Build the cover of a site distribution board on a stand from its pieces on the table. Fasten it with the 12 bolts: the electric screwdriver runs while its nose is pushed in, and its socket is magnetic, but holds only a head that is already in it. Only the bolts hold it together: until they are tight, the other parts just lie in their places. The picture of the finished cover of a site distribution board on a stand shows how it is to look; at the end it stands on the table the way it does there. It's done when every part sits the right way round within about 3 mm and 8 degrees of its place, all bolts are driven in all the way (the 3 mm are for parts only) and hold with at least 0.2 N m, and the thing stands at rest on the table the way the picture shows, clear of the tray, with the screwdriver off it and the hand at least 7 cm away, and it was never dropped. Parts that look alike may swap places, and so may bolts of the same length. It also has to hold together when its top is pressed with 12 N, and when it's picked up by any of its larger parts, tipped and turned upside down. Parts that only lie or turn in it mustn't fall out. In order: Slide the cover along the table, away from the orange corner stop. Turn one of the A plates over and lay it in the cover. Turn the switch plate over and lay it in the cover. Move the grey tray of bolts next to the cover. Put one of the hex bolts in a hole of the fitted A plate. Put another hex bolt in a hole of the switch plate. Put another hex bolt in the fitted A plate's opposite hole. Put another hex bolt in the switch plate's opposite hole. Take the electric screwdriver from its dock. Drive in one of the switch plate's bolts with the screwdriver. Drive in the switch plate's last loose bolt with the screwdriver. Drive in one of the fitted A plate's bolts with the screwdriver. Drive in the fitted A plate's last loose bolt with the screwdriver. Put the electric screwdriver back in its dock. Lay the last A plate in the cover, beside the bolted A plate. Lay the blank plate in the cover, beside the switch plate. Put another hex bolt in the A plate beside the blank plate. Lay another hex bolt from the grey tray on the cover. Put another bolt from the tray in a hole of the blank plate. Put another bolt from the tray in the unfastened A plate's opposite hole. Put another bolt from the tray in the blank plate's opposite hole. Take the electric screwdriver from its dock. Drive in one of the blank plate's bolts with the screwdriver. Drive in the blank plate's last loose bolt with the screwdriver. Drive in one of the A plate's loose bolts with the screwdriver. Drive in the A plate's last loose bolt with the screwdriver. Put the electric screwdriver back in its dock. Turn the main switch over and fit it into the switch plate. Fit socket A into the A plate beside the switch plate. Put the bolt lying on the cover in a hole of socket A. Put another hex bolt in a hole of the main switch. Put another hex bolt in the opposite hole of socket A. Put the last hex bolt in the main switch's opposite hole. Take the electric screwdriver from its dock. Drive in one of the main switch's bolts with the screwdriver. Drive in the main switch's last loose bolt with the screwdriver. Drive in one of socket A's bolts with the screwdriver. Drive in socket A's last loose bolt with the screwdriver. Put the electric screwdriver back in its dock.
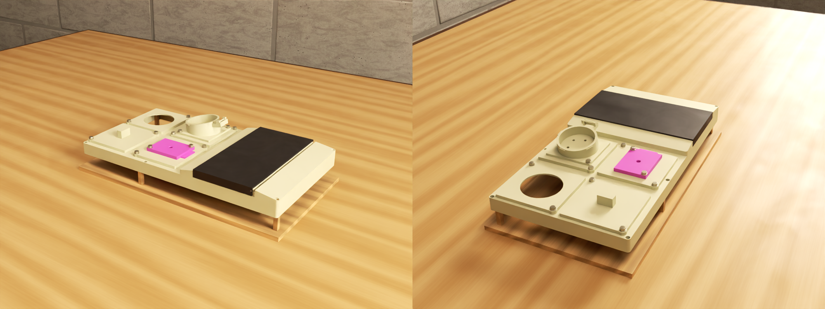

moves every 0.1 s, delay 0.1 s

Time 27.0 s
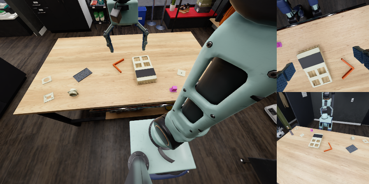C560 R488571350500600501400500491138e528496271

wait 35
R500501501500500500496
R501504504
R503508509500500500487
R506516517500499500500
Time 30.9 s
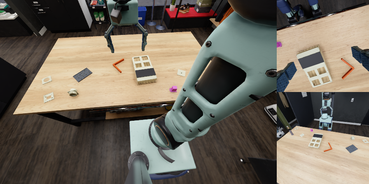C560 R488572350500600501400500491134e528496272

R508524525500499500482
R509529529500499500500
R511532532500498500481
R511532532
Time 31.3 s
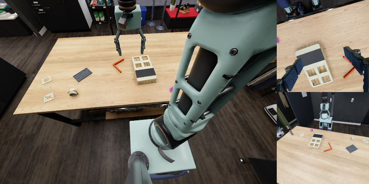C560 R491582360500600500401500490107e525497280

R512532534501499500482
R512531534501499500500
R513531533501498500483
R512532532
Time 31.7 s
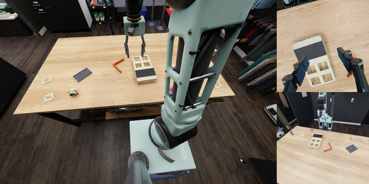C560 R497596375500600500401500488077e520501294

R512532533501499500486
R512533532501499500500
R513533531501498500490
R513532532
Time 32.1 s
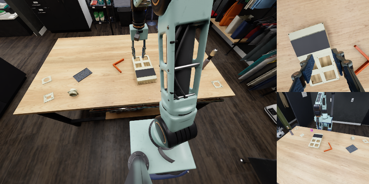C560 R502610389501600499401500485050e518509309

R512532533501499500500
R512533533501499500500
R511533533501498500500
R509531530
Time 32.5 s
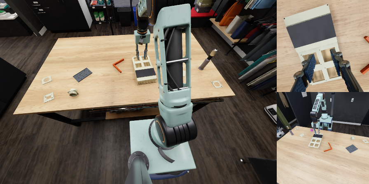C560 R507624403500600499401500483041e518520324

R508528526501499500500
R505520519501499500503
R503511512
R501505506502500500497
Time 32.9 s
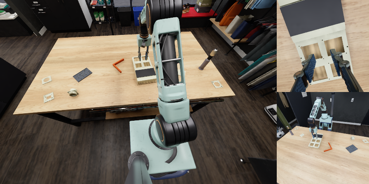C560 R511636414500600499402500481043e519531334

hold
hold
R500499499500500500500
hold
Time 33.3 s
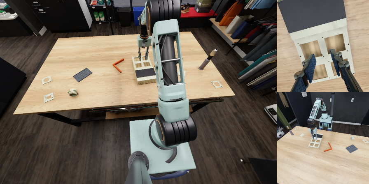C560 R511638416500600501402501481040e519532335

R500500500
hold
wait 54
R501503498
R501507496
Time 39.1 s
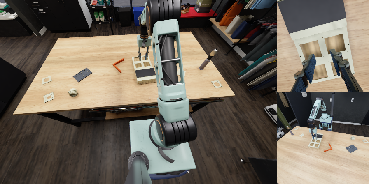C560 R511638416500600501402500481040e519532335

R501513493
R500517491
R500519490500501500500
R501518492
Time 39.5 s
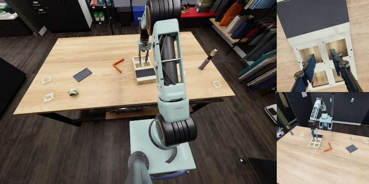C560 R511644413500600501402500481040e519532335

R501517495
R501514498
R501510499
R500507500
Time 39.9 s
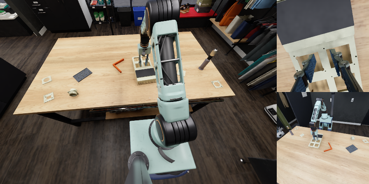C560 R512651411500600501402501482040e519533336

R499504500
hold
R500500500
hold
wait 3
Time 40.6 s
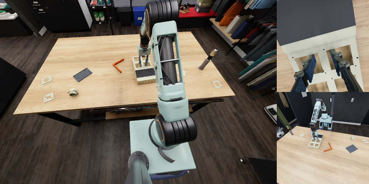C560 R512652411500600501402500482040e519534336

hold
hold
R500500500500500501472
hold
R500500500500500500500
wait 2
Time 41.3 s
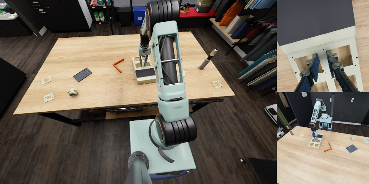C560 R512652411499600501402500482021e519534337

hold
R500500500500500500491
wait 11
R500500498
R500500495500499500500
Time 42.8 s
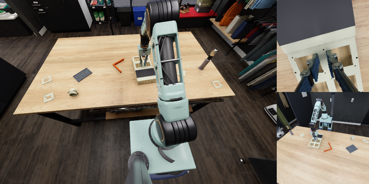C560 R512652411500600501402500482020e519534336

R501500488500497500500
R501500483500496500500
R502500478499495500500
R502500475499494500500
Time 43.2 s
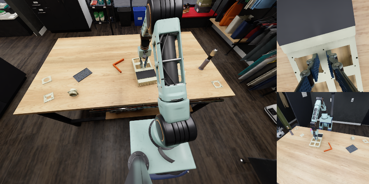C560 R512652406500600501402500479020e519531334

R502500471499494500500
R502500471499494500500
R502500472499494500500
R502500471499493500500
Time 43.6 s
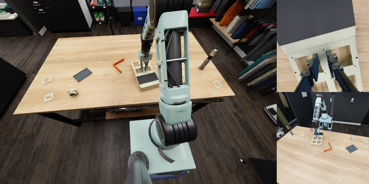C560 R513652395499600502404500471020e521524328

R502500472498494500500
R501499473498494500500
R501499476498495499500
R501498480499496499500
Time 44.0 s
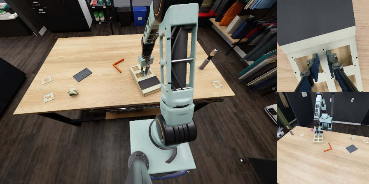C560 R513652381499600502408500461020e522518322

R501499488499497500500
R501499494499498500500
hold
hold
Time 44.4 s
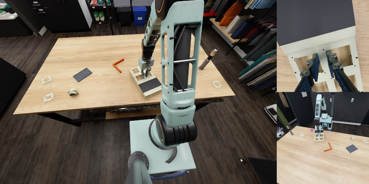C560 R514652377499600501410500457020e523515319

hold
R500499500
hold
R500499500499500500516
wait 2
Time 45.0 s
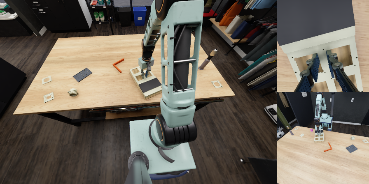C560 R514652377499600501410500457021e523515319

hold
R500499499
R500493499
R499487499
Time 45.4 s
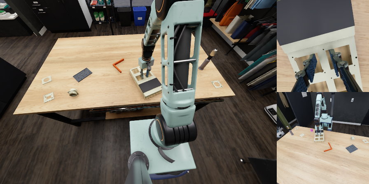C560 R514651376499600500410499457036e523515319

R499481500
R500479501
R500482501
R500487500
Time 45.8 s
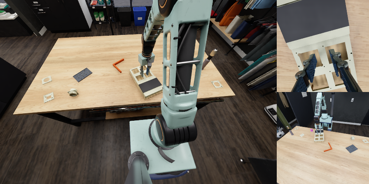C560 R514643377499600500410500457036e524512315

hold
hold
hold
R500500500
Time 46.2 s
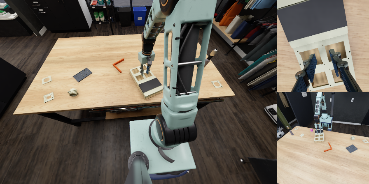C560 R514641376499600500410499457036e524510313

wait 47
R500499500
R501497500
R504494500500499499500
R512492498498497498500
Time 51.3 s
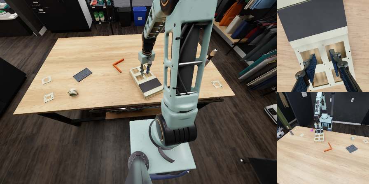C560 R514640376499600500410499457036e524510312

R522494497495494498500
R535498497493491496500
R544502496491489495505
R548505493491488494500
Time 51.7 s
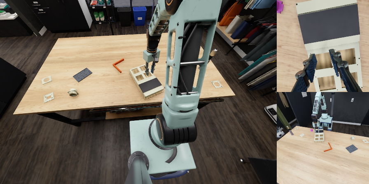C560 R526638375505600493415500447037e527510313

R549505493492488493500
R550505494492488492500
R549504497492488492507
R549505497492488492500e503511514
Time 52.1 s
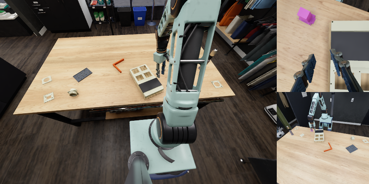C560 R545640373515597483424500434041e531514318

R549505497492488491505
R549505497493488491500
R550504496494488491505
R551504495494488490500
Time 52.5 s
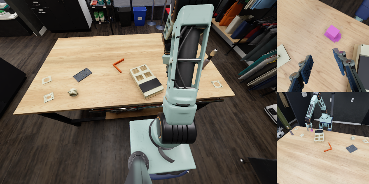C560 R569642371532591475439500420057e533519324

R549505495494488490505
R548505496495487490500
R548504496496487490505
R549504495496488489500
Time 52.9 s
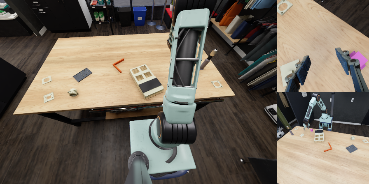C560 R589644369547585475453500412068e535523328

R549505495496488489505
R548505495497488489500
R547504495498487489504
R547505496498487489500
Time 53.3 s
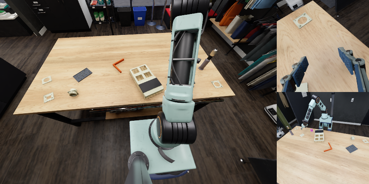C560 R613646366565573481472500404083e536527332

R547505497499487489500
R547505498499488489500
R544505498500488489500
R541504498500489490500
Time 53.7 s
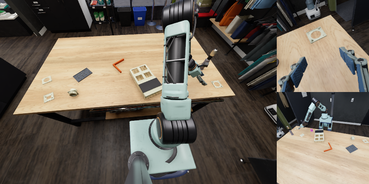C560 R632648365577563491488500401086e534535338

R537503499501490491500
R531501499501491492505e468558522
R523501498500494494500
R518501498501496495500
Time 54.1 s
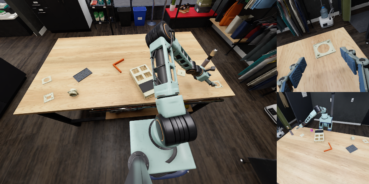C560 R650649364586551504505500400092e523556348

R519501499501495495497
R518501500501495496500
R516501500501495496500
R514502500501496497500
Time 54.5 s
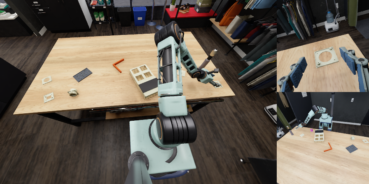C560 R658650364589545510511501401088e533556349

R508502500
R502500500500499500500
hold
hold
